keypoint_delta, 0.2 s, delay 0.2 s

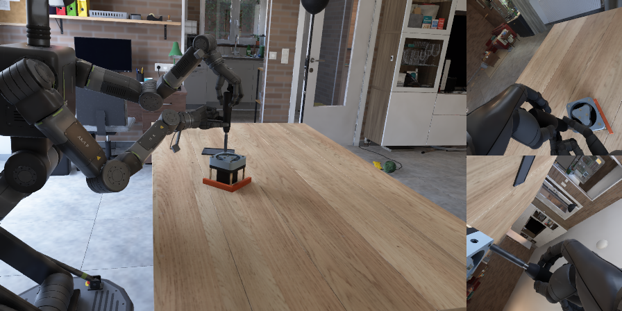R -12 321 1383, 100 2 -3, 3 -4 100, 23, tips 15 26 124, 24 64 125, 7 65 124, -10 43 56, -22 42 51. L -7 242 1374, -2 100 3, -95 -3 30, 23, tips 16 -26 124, 24 -61 125, 6 -67 124, -10 -44 56, -22 -42 51. Base. Camera 536, 2 31 95, 100 -5 0

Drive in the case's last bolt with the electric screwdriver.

R501504499500501513499502483t506535486i497484494m498483492r500500500l501499501 L500504501514501497486500505t496467486i499509497m499518492r500500500l501501501 B500500500
